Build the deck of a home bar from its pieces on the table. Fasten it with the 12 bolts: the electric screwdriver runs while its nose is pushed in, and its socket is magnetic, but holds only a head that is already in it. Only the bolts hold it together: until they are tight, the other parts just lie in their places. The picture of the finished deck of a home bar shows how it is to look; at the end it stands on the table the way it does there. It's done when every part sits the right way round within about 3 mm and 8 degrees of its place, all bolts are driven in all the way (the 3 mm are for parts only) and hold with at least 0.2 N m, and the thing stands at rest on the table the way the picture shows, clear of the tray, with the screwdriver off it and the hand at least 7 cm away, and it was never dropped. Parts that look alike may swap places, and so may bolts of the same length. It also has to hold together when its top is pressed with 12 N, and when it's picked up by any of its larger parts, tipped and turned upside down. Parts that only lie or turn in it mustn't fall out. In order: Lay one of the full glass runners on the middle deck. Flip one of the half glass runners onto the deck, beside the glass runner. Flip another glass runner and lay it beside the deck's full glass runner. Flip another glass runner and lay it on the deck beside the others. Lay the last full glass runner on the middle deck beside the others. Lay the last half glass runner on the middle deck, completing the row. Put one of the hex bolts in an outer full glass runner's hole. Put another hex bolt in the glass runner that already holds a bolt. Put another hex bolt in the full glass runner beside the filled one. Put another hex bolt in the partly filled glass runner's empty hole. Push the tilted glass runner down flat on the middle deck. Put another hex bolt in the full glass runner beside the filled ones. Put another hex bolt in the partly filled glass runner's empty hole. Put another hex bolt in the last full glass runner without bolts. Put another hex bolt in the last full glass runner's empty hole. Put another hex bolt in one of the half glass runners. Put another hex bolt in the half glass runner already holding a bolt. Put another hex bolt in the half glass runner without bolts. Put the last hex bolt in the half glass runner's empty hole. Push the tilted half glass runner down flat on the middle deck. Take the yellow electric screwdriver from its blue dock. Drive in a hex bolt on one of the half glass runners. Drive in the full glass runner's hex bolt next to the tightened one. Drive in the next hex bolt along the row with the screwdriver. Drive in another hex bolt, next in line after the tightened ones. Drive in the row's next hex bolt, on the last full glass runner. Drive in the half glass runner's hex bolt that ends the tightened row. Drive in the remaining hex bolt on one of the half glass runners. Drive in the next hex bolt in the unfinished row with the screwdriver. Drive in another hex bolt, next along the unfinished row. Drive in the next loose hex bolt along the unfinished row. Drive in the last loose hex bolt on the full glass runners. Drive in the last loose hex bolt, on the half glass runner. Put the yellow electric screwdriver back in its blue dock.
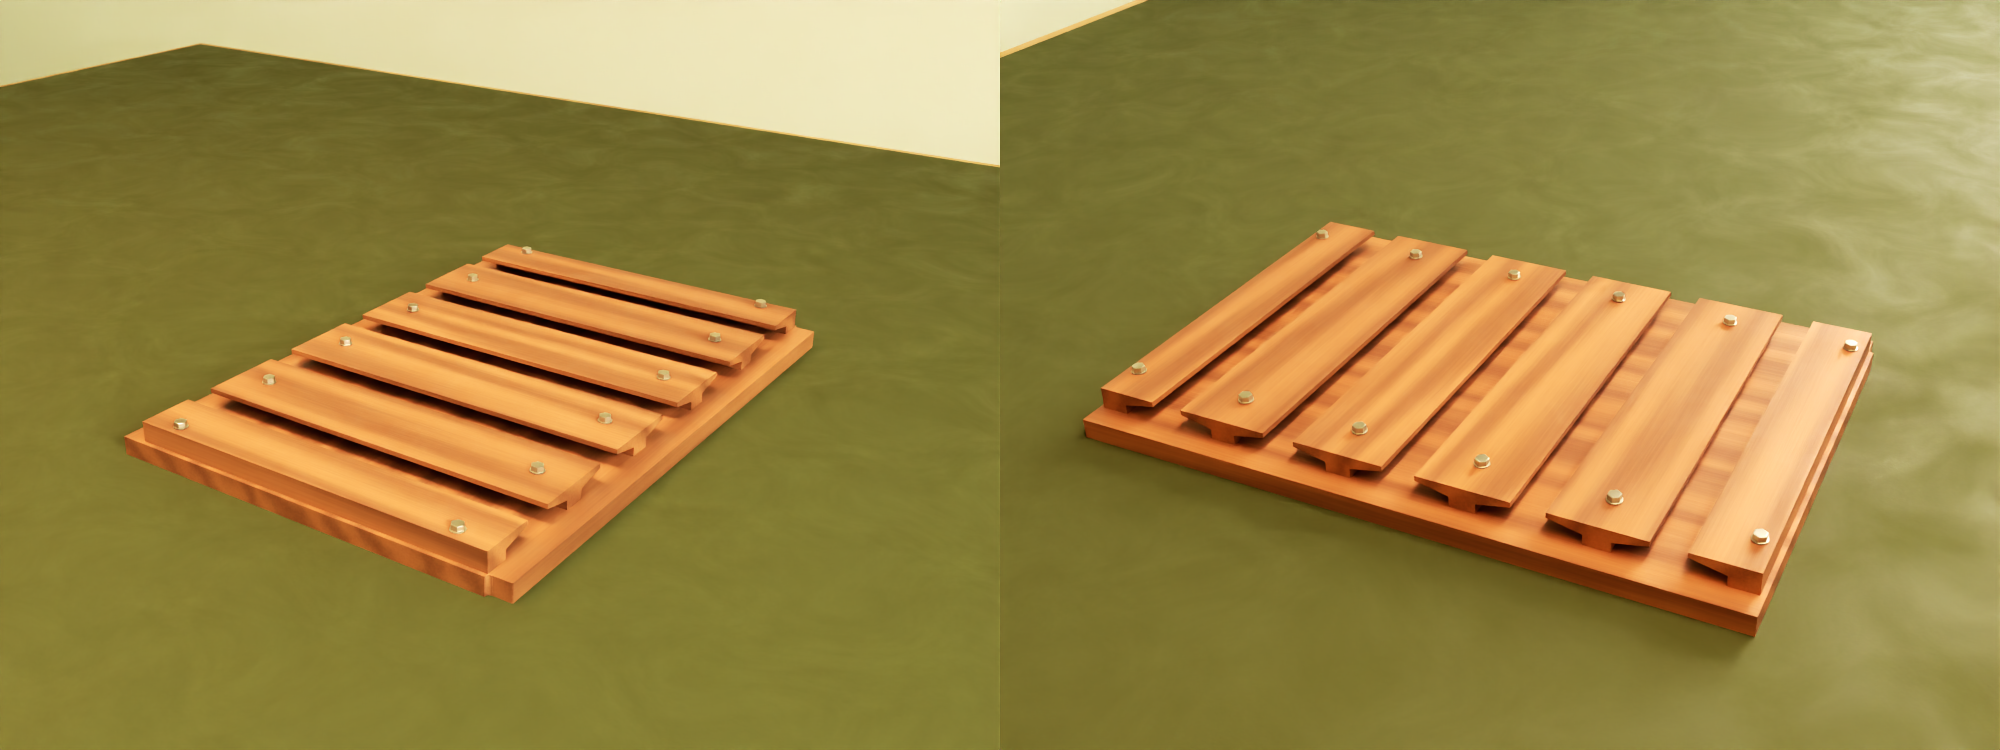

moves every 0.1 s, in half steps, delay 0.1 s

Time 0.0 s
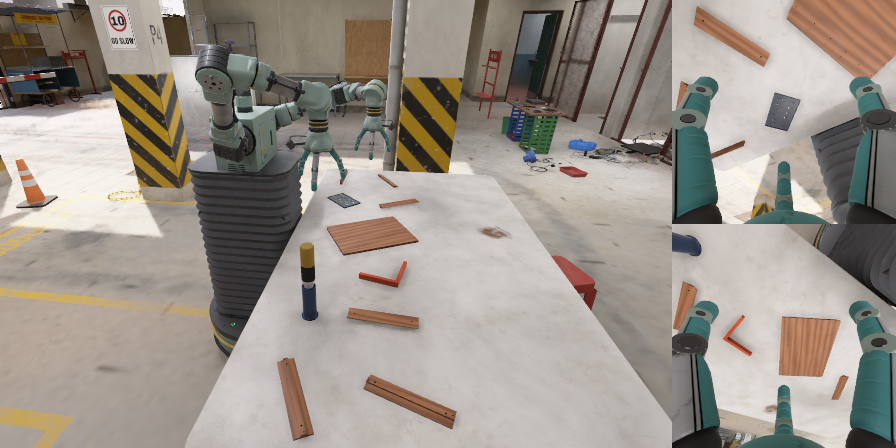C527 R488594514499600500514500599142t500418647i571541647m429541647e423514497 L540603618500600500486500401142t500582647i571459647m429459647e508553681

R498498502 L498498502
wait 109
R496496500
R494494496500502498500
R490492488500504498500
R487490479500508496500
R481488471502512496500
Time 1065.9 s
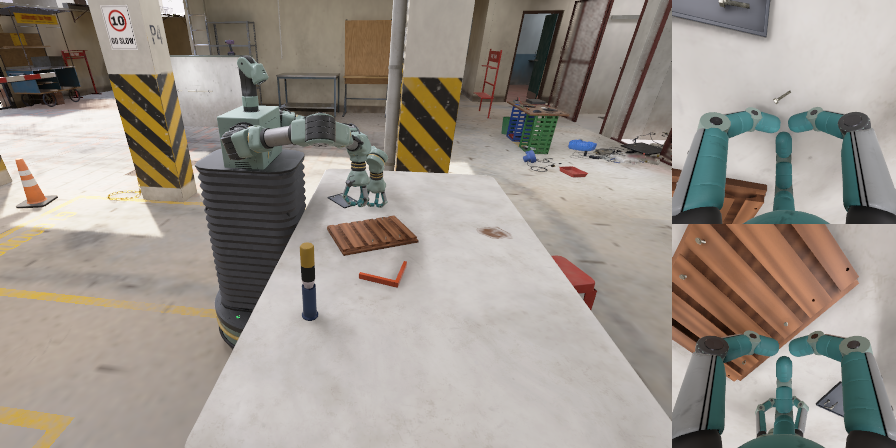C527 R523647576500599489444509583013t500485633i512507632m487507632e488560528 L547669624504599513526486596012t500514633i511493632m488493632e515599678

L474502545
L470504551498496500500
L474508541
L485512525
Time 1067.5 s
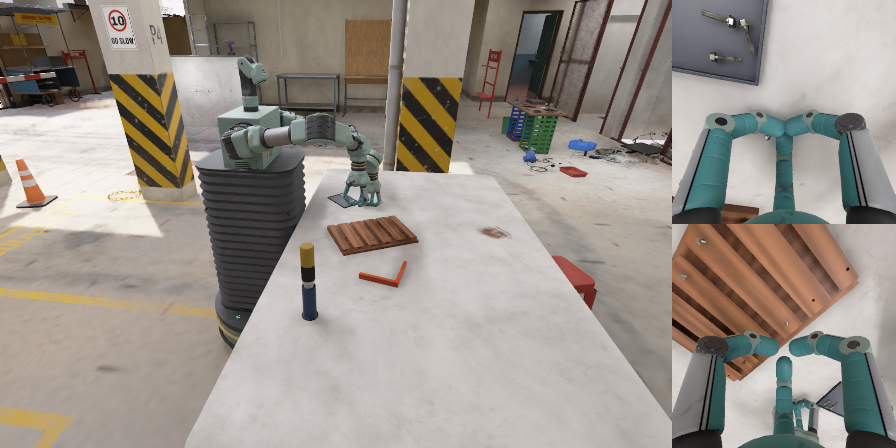C527 R523647576500599489444509583013t500485633i512507632m487507632e488560528 L543673632503599513523487596001t500509630i507497630m492496630e514602688

Lt500499500i498500500
hold
Lm502501500
Li498501499
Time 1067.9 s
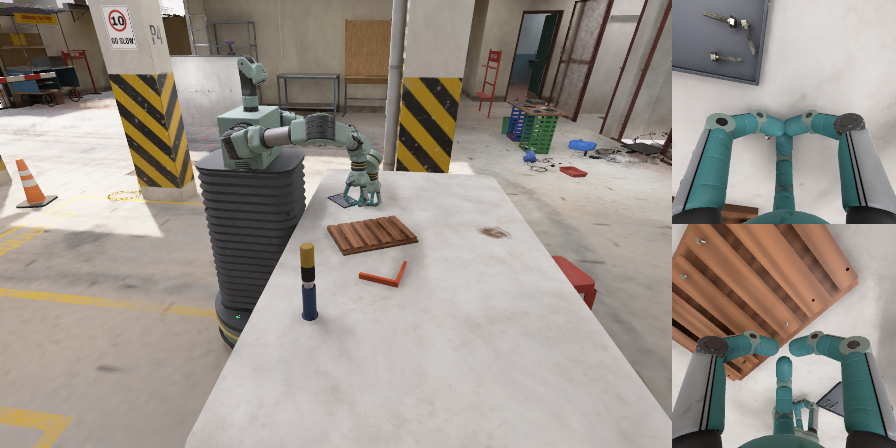C527 R523647576500599489444509583013t500485633i512507632m487507632e488560528 L543673632503599513523487596001t500509631i507496630m492496630e514602688

hold
L498500500t500498499
hold
hold
Li497501499m502501499
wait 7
L498498500
L498492500
L498480500
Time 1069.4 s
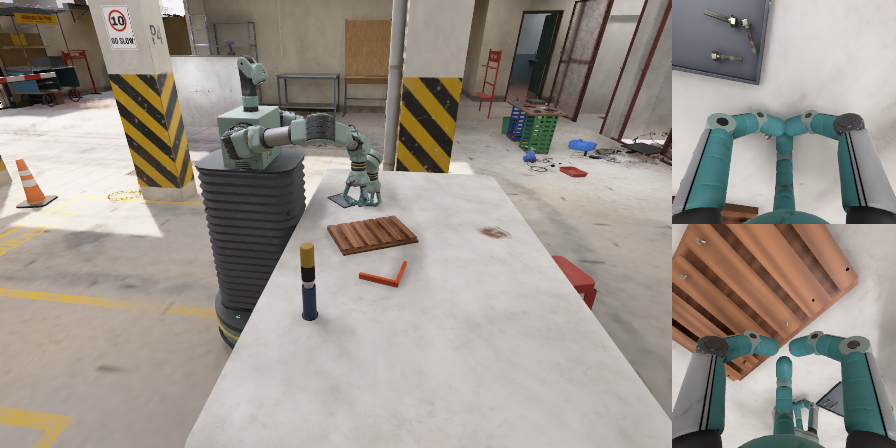C527 R523647576500599489444509583013t500485633i512507632m487507632e488560528 L543673632503599513522487597000t500508631i507497630m493496630e514602688

R500494504502500500500 L498464498496502502500
R504488510508500496500 L496446488486504503500
R509476522518500493500 L493436474472506509500
R516464541535500485500 L490434454451510518500
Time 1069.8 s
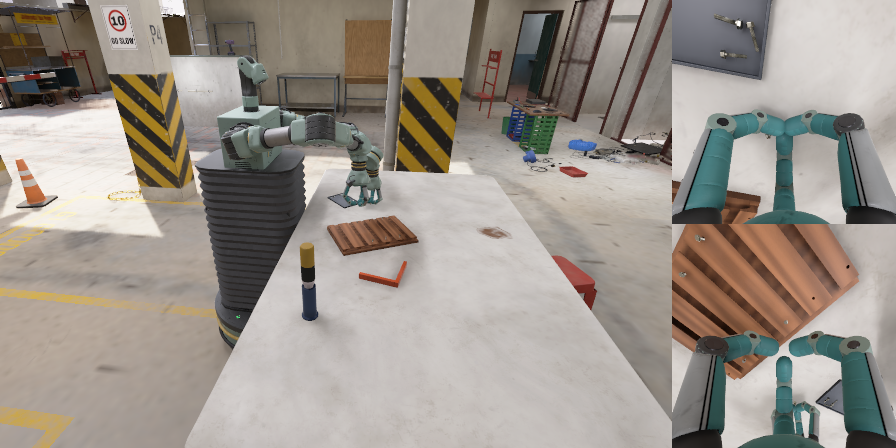C527 R524647576501600491444508583013t500485633i512507632m487507632e488560528 L543668631502599510524490597000t500508631i507497631m492496631e514600689

R526452559551500480500e478522451 L486438435431516525500
R537438577565498474500 L483450417411520533500
R543432588573498471500 L482458407399522536500
R547438590571498471500 L483468409399520534500
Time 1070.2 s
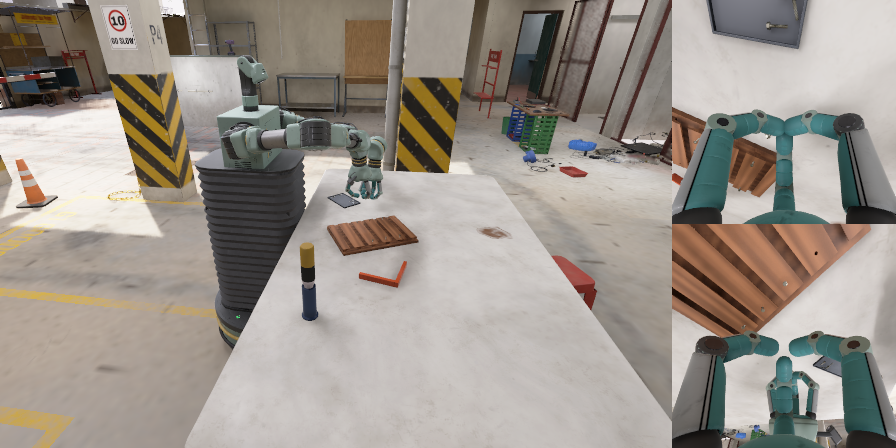C527 R528640586511598516444493583013t500485633i512507632m487508632e485562522 L540660620488596476530527591000t500508631i507497631m492496631e513602694

R545454584565500474500 L485474419409518531500
R539478574549500480500 L488482436429514523500
R530500559535500485500 L492488454449510516500
R520514545 L495492474470504509500
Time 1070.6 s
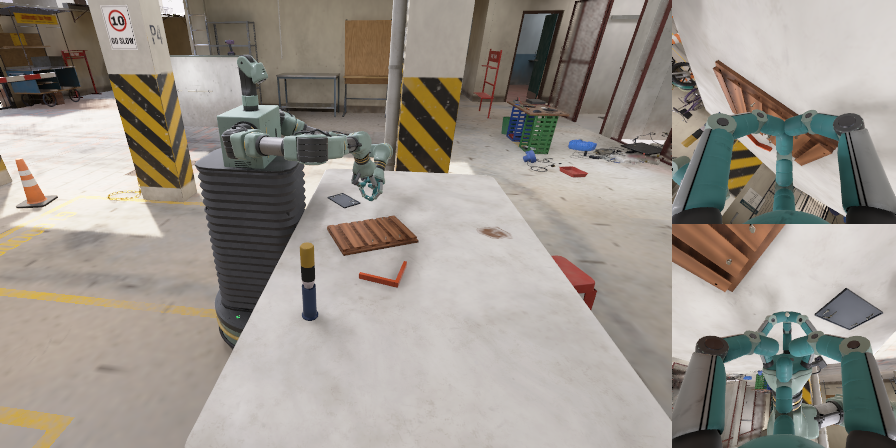C527 R536634599523586546442474577013t500485633i512507632m487508632e482571515 L538655607470573439530568566000t500508631i507497631m492496631e508615695

R511518530 L496494488484502505500
R505512518 L496496496
R502506508502500498500
hold
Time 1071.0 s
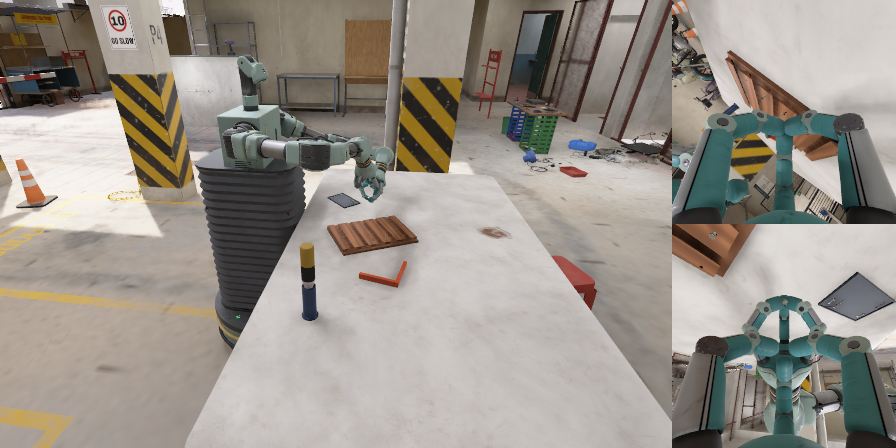C527 R538636604525582551441471575013t500485633i512507632m487508632e484576517 L538655604467566432529575559000t500508631i507497631m492496631e507619694

hold
hold
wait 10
R496504500
R492514494
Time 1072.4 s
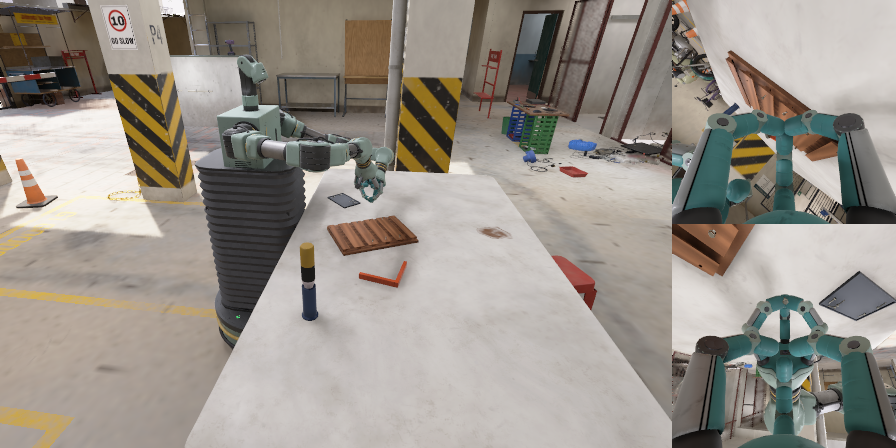C527 R538636604525582551441471575013t500485633i512507632m487508632e484577517 L538655604467566432529576559000t500508631i507497631m492496631e507619694

R486530487
R483546483
R483556485
R488558492
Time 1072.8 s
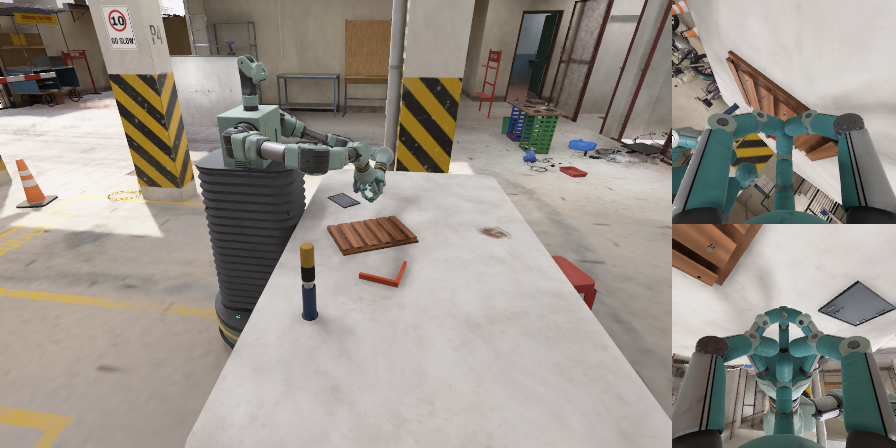C527 R537641603525582551441471575013t500485633i512507632m487508632e483579516 L538655604467566432529576559000t500508631i507497631m492496631e507619694

R494552502
R502540508
R504530512
R504520510
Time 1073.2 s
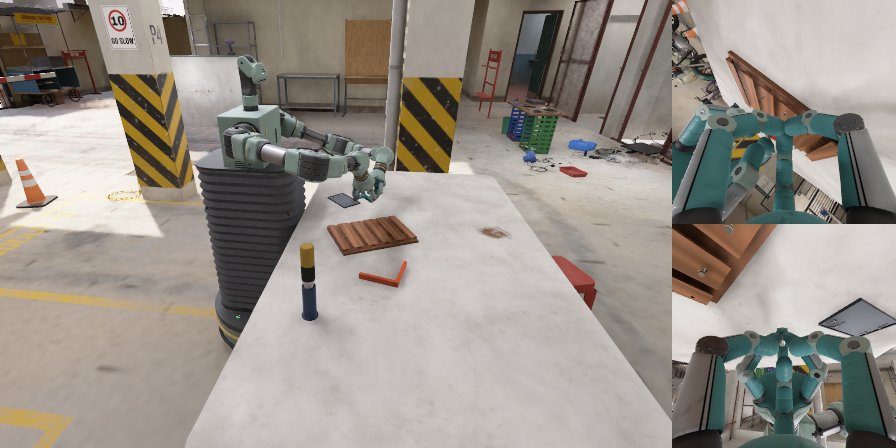C527 R536649602525582551440471575013t500485633i512507632m487508632e483585515 L538655604467566432529575559000t500508631i507497631m492496631e507619694

R502512508
hold
hold
R498498502i501500500
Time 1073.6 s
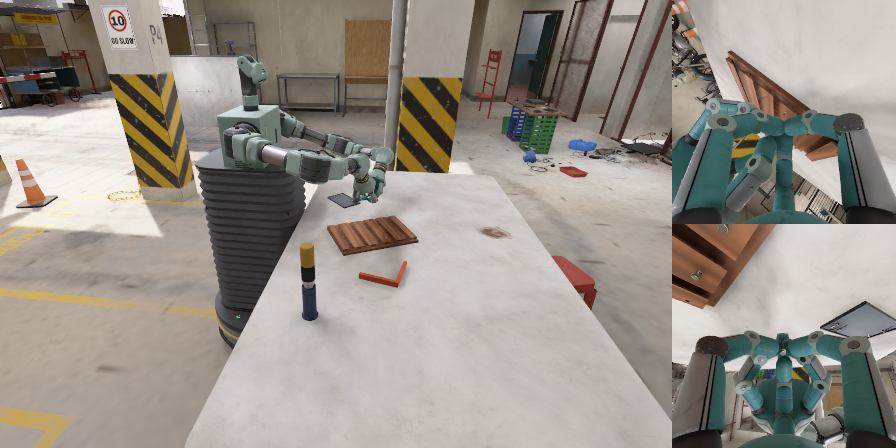C527 R537651603525582551441471575013t500485633i512507632m487508632e484587517 L538655604467566432529575559000t500508631i507497631m492496631e507619694

R498498502
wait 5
R498498502
R498500502e504496506
Le498506492
hold
hold
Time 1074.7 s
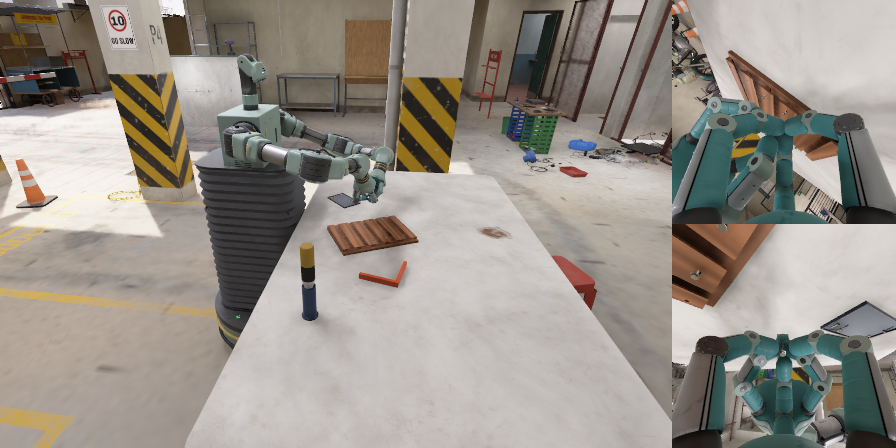C527 R537652604525582551441471575013t500485633i513507632m487508632e484586517 L538655604467566432529576559000t500508631i507497631m492496631e507619693

hold
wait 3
Rt500502500i498499500m502499500
Rt500502499i498499499m502499499
Rt500504498i495498497m505497497
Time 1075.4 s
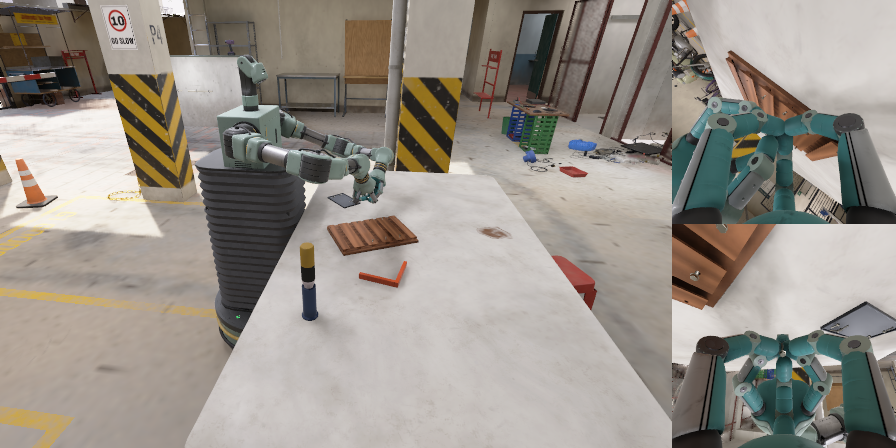C527 R537652604525582551441471575012t500486633i513507632m488507632e484586517 L538655604467566432529576559000t500508631i507497631m492496631e506620693

Rt500506497i492496495m508495495
Rt500505497
hold
Rt500504498i495497498
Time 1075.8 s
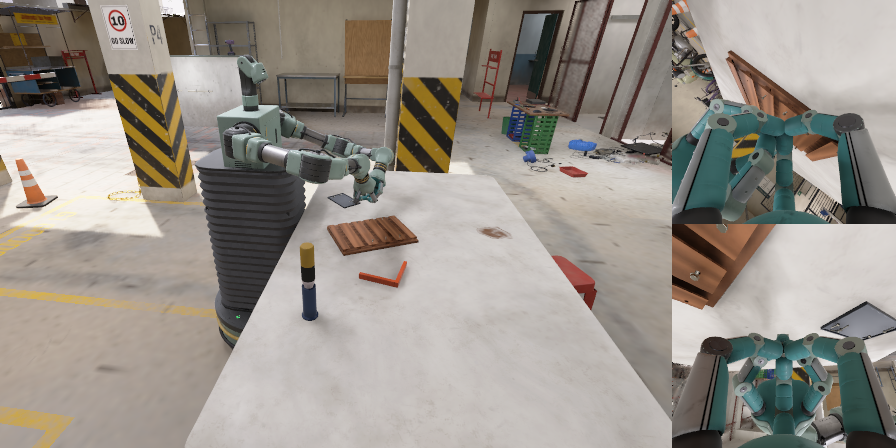C527 R537652604525582551441471575002t500490631i508505629m493504629e484586517 L537655604467566432529576559000t500508631i507497631m492496631e506620693

hold
Rt500501501i499499501m501501501
Rt500500501
Ri499499500
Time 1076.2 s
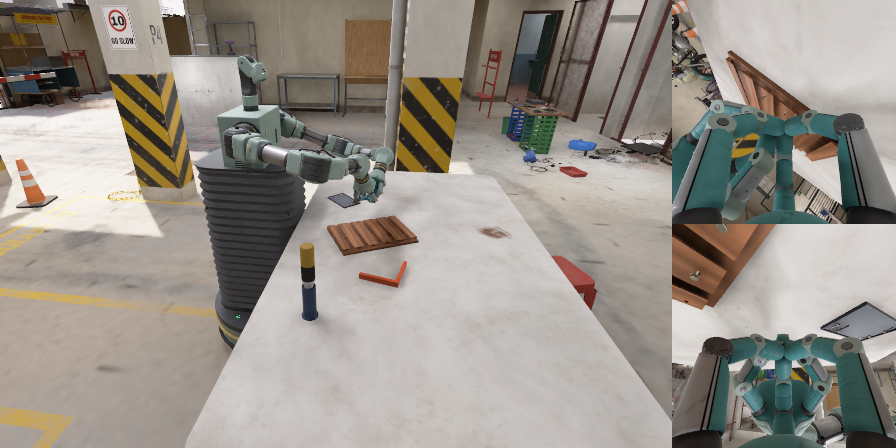C527 R537652604525582551441471575001t500491631i507504630m493504630e484586517 L538655604467566432529576559000t500508631i507497631m492496631e506620693

Rt500502500i498498499m503499499
hold
hold
Ri497498498
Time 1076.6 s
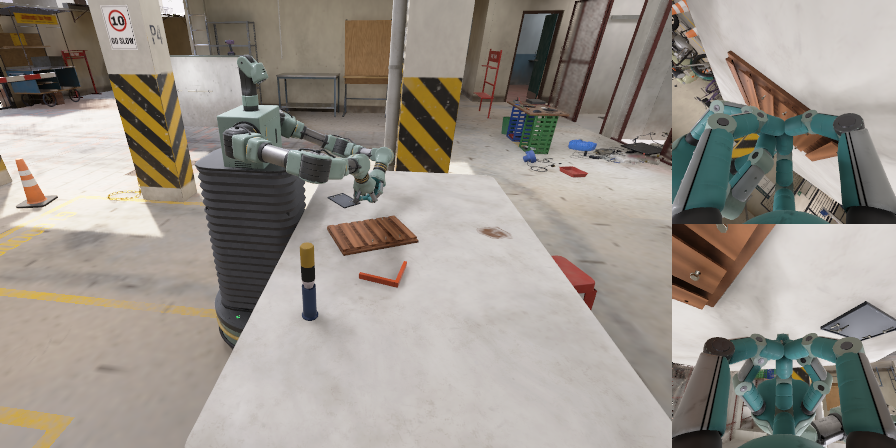C527 R537652604525582551441471575001t500492631i508504631m493504631e484586517 L538655604467566432529576559000t500508631i507497631m492496631e506620693

Ri496498498
Rm503498498
hold
Lm503501499
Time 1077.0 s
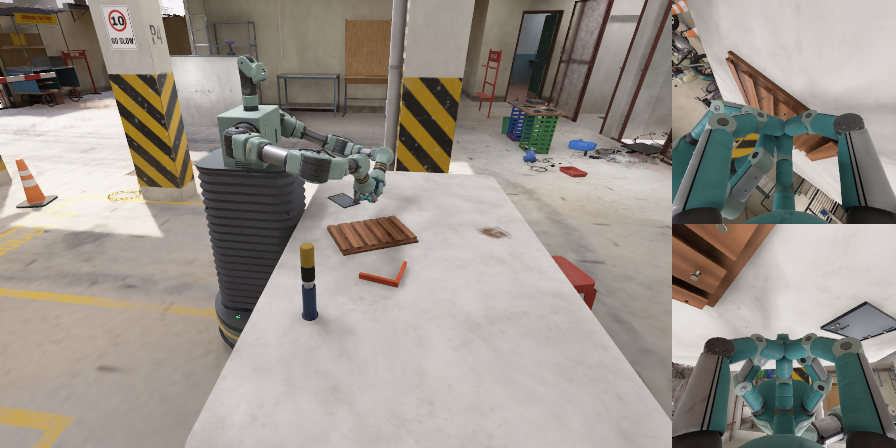C527 R537652604525582551441471575000t500492631i507504631m493504631e484586517 L538655604467566432529576559000t500508631i507497631m492496631e506620693

hold
hold
hold
hold
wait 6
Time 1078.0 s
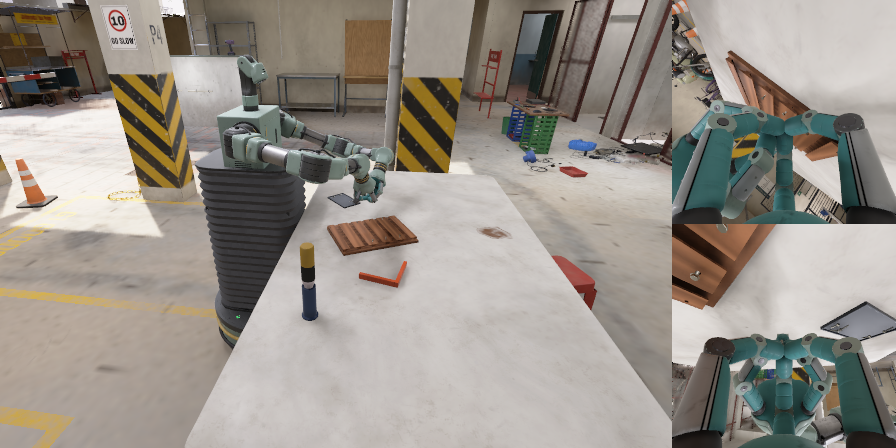C527 R537652604525582551441471575000t500492631i507504631m493504631e484586517 L538655604467566432529576559000t500509631i507497631m493496631e506620693

Ri496499497
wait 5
Rt500501500
hold
hold
Lt500499499i499500499m501500499
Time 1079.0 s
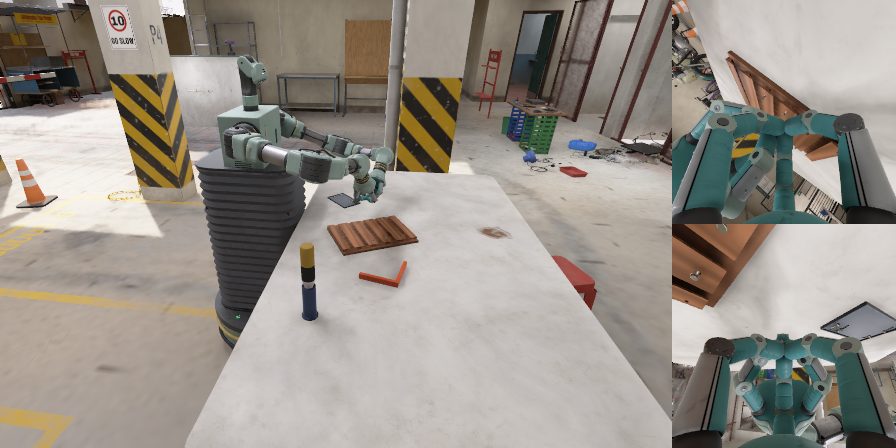C527 R537652604525582551441471575001t500491632i507504631m493504631e484586517 L538655604467566432529576559000t500509631i507497631m493496631e506620693

Lt500501500i501500500m499500500
Lt500502500i502499500m498499500
Li502499500
Li502498501
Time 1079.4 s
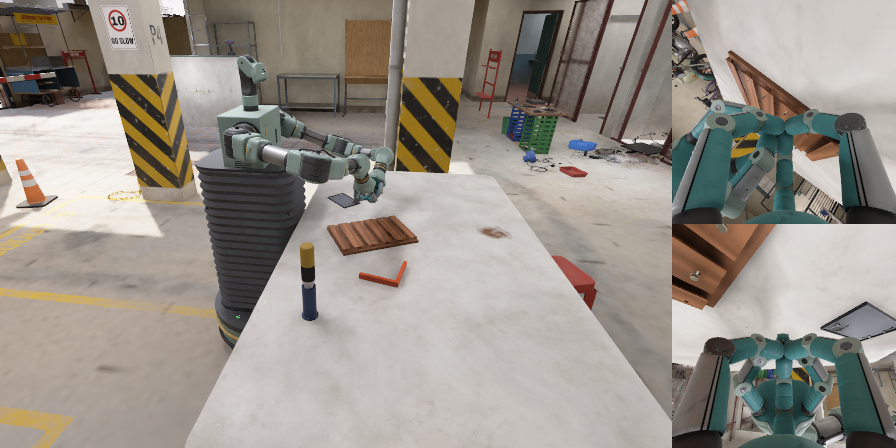C527 R537652604525582551441471575001t500491632i507504631m493504631e484586517 L537655604467566432529576559003t500510631i508497631m492496631e506620693

Lt500501501m499499501
L500500502t500502501i503498501m497498501
R498496500 L500502504i503497501m498498501
R498494498 L502504506t500502500
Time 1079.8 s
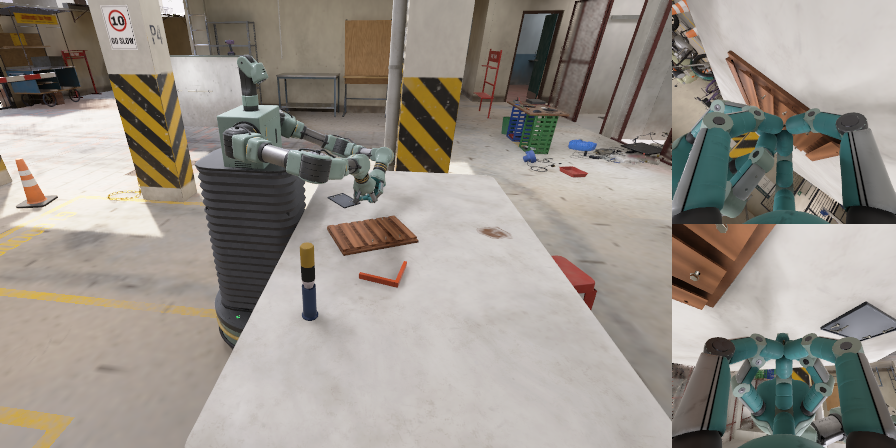C527 R537652604525582551441471575001t500491632i507504631m493504631e484586517 L538655604467566432529576559007t500512632i510495632m490495632e506620693

R496492496 L502506508i501499500
R494486494 L503502514
R492482492 L507496520m499499500
R492480490 L509490524
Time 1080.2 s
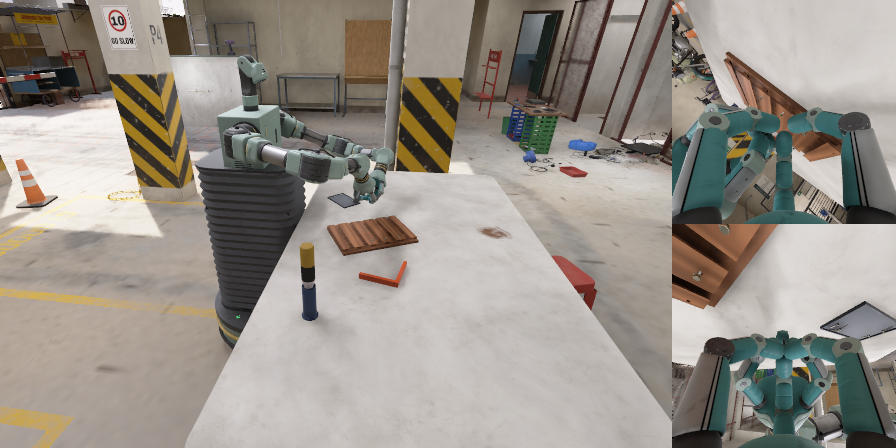C527 R537651603525582551441471575001t500491632i507504631m493504631e483586516 L539656606467566432529576559010t500513632i512494632m489494632e506620694

R494484492 L511484528i500499501m499499501
R494488490 L505484528502504496500t500501501
R493492486498500502500 L495488530504510492500
R491492478496500502500 L479494535509522484500
